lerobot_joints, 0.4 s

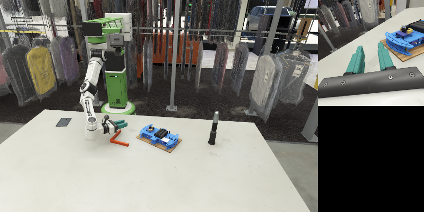R joints 2 59 -62 34 133 -101 77, 799 300 85, -66 75 -9, 75 66 0, 32. Torso joints 392. Base. Camera 1905 609 810, -88 -6 -46, -8 100 2
{"j1.pos": 2.0, "j2.pos": 59.0, "j3.pos": -61.5, "j4.pos": 34.1, "j5.pos": 132.5, "j6.pos": -101.5, "j7.pos": 77.3, "grip.pos": 34, "t1.pos": 391.6, "forward.pos": 0.0, "left.pos": 0.0, "turn_left.pos": 0.0}

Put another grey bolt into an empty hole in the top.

{"j1.pos": 5.7, "j2.pos": 58.1, "j3.pos": -63.7, "j4.pos": 40.4, "j5.pos": 131.3, "j6.pos": -99.8, "j7.pos": 77.4, "grip.pos": 34, "t1.pos": 391.6, "forward.pos": 0.0, "left.pos": 0.0, "turn_left.pos": 0.0}
